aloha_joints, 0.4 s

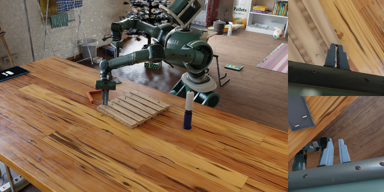R joints 111 69 -100 118 -79 96 -135, 384 -299 891, 0 -1 -100, 7 -100 1, 14. L joints 105 12 -127 66 -91 81 -53, 609 197 813, 21 48 -85, 96 -27 8, 6. Torso joints 251. Base. Camera 965 1601 1592, -34 -82 -45, -93 38 2
[1.837, 0.205, -2.208, 1.150, -1.585, 1.407, -0.928, 0.05, 1.935, 1.196, -1.746, 2.058, -1.381, 1.668, -2.351, 0.13, 0.251, 0.000, 0.000, 0.000]

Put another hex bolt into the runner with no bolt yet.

[1.828, 0.203, -2.211, 1.149, -1.590, 1.401, -0.923, 0.00, 1.936, 1.196, -1.746, 2.058, -1.380, 1.668, -2.351, 0.13, 0.251, 0.000, 0.000, 0.000]
